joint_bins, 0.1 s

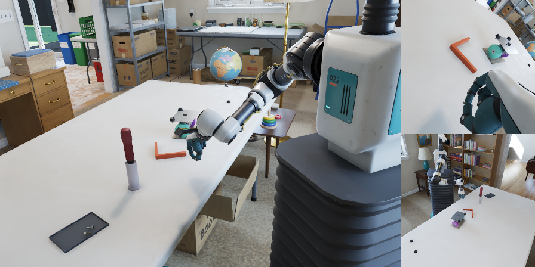R joints -35 59 124 12 -94 121, 252 -492 70, 1 -2 -100, 4 -100 2, 0, tips 18 39 106, 20 52 108, 7 45 63, -10 43 56, -22 42 51. Torso joints 357. Base. Camera 599 522 682, -31 -85 -43, -93 36 -4

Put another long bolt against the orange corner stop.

128 128 128 128 128 128 0 128 128 128 128 128 128 128 128 128 128 128 128 128 128 128 128 116 120 128
